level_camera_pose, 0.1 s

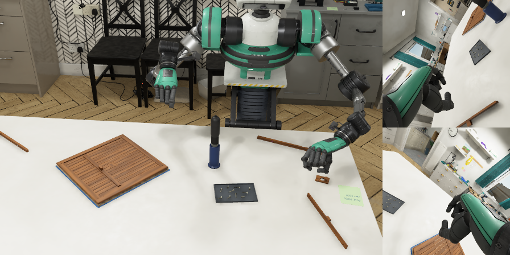R -70 745 1311, -1 96 -28, -1 -28 -96, 11, tips 17 28 106, 18 65 108, 7 43 74, -10 40 66, -21 39 59. L 404 888 1126, -26 85 -46, 92 36 16, 11, tips 18 -29 107, 18 -66 108, 6 -44 74, -10 -40 66, -21 -39 60. Base. Camera 1027, 0 53 85, 100 0 0
R482686578499596472499472404011t500500500i500500500m500500500r500500500l500500500 L601722531474585454592536516011t500500500i500500500m500500500r500500500l500500500 B500500500

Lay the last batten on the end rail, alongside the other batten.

Rl500500499 L605728527490586449596522519013t500504500i500501500l499500500
